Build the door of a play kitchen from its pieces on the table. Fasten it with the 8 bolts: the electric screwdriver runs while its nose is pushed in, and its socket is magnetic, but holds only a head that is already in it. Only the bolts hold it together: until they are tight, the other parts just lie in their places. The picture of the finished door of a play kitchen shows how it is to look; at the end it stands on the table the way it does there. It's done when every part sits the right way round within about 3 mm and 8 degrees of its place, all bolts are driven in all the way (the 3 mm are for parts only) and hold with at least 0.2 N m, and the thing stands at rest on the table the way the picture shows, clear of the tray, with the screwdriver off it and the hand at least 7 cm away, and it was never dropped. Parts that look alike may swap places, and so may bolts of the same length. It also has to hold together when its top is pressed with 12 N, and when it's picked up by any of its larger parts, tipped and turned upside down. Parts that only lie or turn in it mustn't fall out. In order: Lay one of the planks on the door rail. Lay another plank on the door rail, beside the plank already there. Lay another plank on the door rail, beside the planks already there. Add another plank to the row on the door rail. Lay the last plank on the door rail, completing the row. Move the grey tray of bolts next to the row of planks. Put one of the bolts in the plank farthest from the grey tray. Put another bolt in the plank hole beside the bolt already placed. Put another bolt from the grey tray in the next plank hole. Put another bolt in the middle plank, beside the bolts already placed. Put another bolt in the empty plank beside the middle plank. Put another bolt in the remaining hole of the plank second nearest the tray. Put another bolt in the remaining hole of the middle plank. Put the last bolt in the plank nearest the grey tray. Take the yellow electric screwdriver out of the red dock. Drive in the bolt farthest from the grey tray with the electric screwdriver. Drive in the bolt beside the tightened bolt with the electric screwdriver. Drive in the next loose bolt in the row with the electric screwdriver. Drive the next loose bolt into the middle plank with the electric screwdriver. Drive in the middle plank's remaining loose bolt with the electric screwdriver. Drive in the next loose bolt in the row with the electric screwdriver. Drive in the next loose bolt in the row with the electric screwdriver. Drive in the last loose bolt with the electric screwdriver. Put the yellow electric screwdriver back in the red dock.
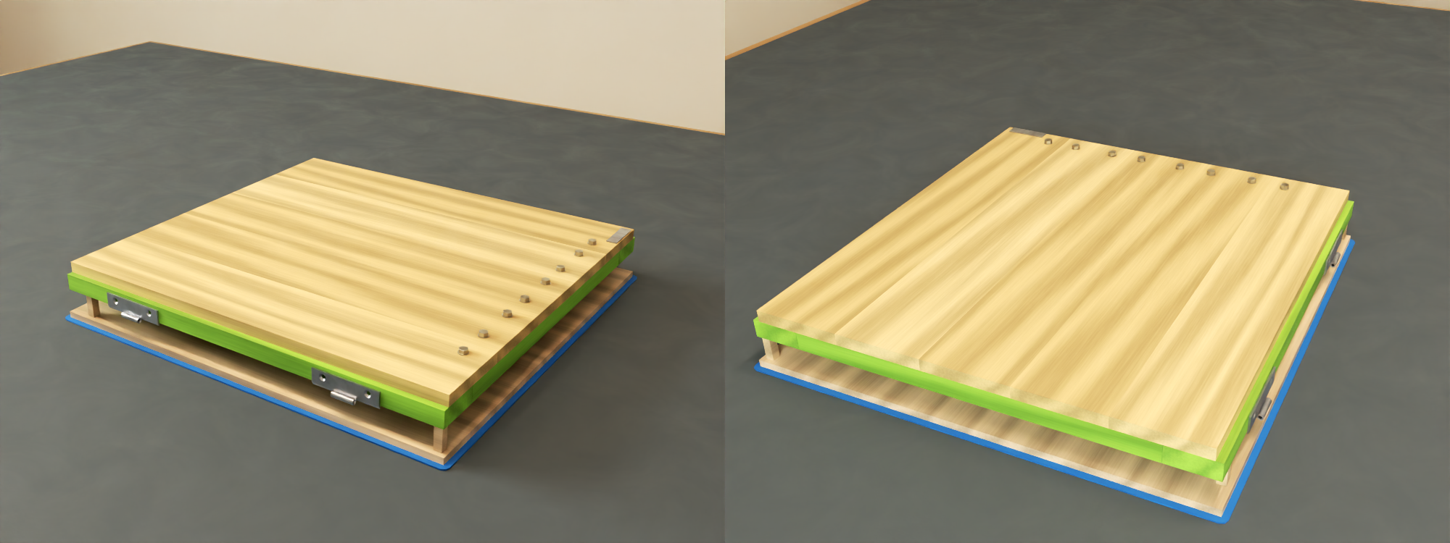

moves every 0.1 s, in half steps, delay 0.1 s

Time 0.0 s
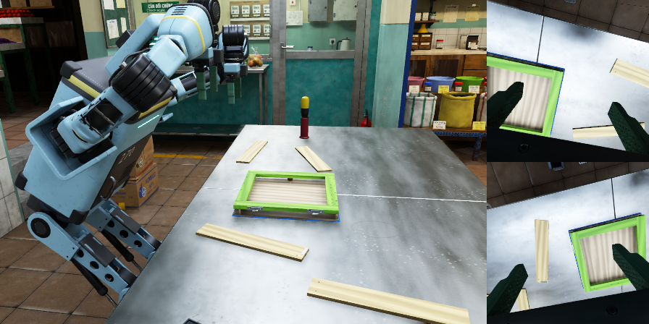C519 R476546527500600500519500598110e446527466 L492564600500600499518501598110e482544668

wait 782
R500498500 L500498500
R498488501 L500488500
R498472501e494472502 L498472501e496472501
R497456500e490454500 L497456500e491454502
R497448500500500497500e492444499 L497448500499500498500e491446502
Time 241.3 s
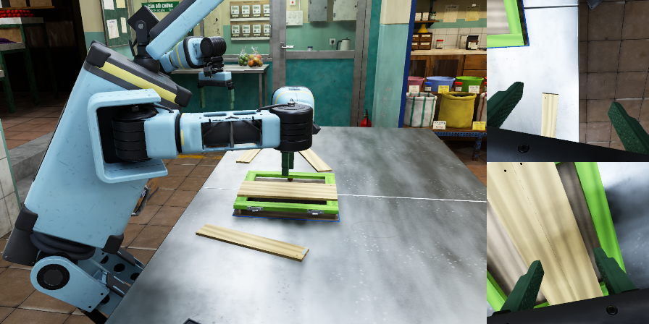C519 R532608537499600493467494406065e526554466 L474573615501600499410501544110e414539658

R488452414502524499500e494472409
R489452413502526499500
R489454413502526499500
R487456412501526502500
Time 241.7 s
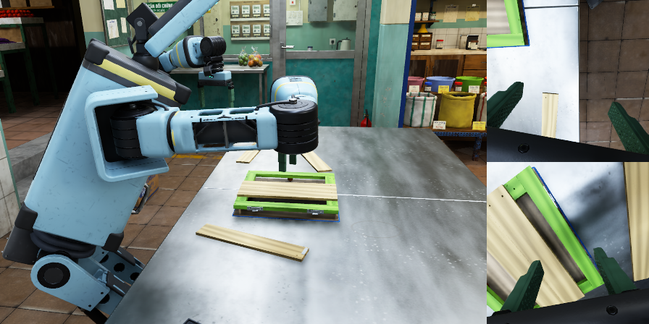C519 R530597518500600496450496414065e525548446 L474573615501600499410501544110e413538658

R488450411503524500500
R488450411502524499500
R488452411502526499500
R488452414502526499500
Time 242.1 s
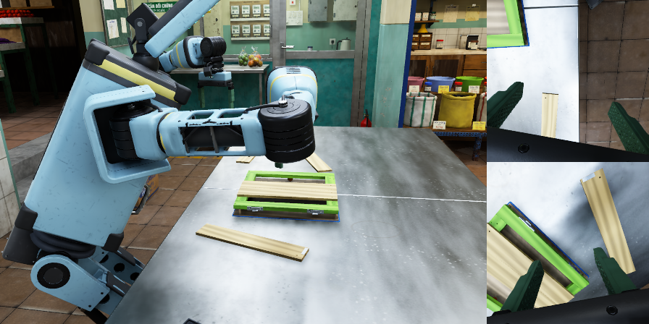C519 R527586499500600498434499425065e520544426 L474573615501600499410501544110e413538658

R489452416501524502500
R489456423501522502500
R491464432500520500500
R491474449500514500500
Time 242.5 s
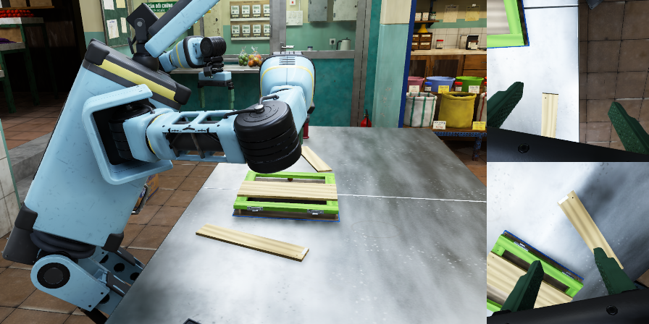C519 R525577481500600500422500438065e510542410 L474573615501600499410501544110e413538658

R496482468500510500500
R498490484
hold
hold
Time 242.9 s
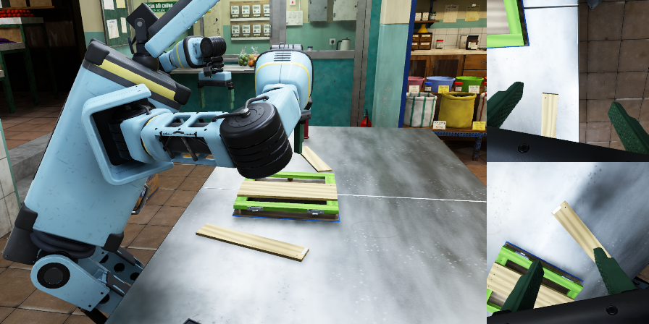C519 R524573474500600500418500443065e505542404 L474573615501600499410501544110e413538658

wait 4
L503500500
L507502500500502497500
L512502499498504494500
L517502500497506492500
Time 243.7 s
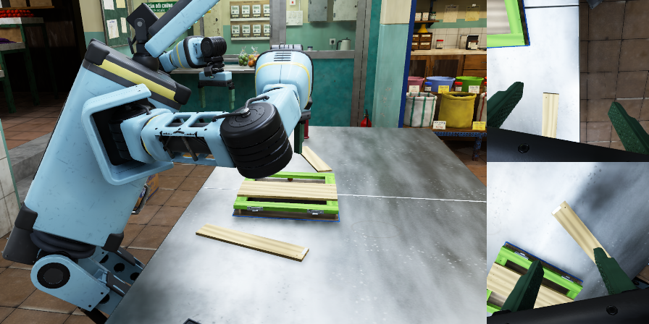C519 R524573475500600500418500443065e505542404 L475573615501600500410501544110e414538658

L524504502497508490500
L532504503496510485500
L538504504495514484500
L544504505496516481500
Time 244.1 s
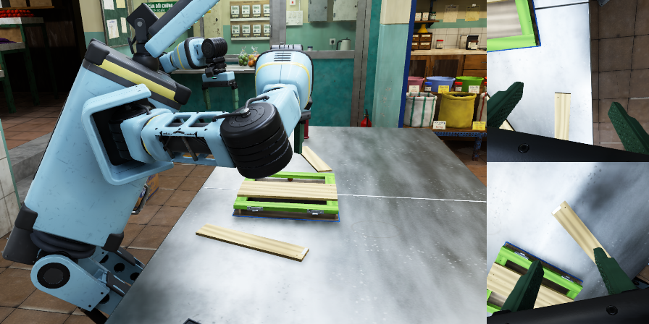C519 R524573475500600500418500443065e505542404 L480574615509600497413510549110e413539659

L548502507498518477500
L553502510500520473500
L560500513501520472500
L565496516504522469500
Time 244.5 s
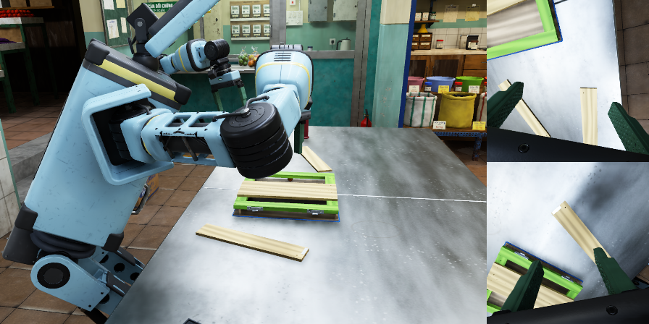C519 R524573475500600500418500443065e505542404 L491575617525596493424524560110e413542659

L567492519508526464500
L568490524511526462500
R500500500 L569486531515528461500
L569484535520528460500
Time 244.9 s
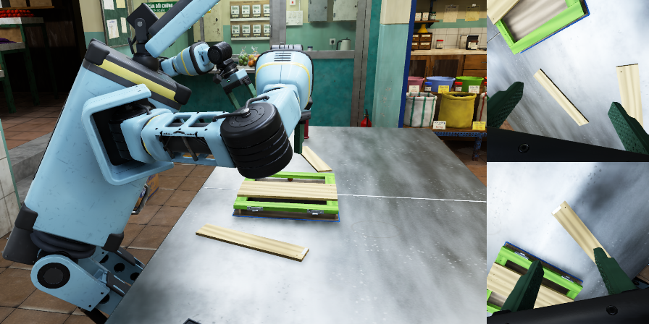C519 R524573475500600500418500443065e505542404 L505573622547588491445537574110e413545659

L569480538525528456500
L567474542531530454500
L563470547538530454500
L557468549545528453500
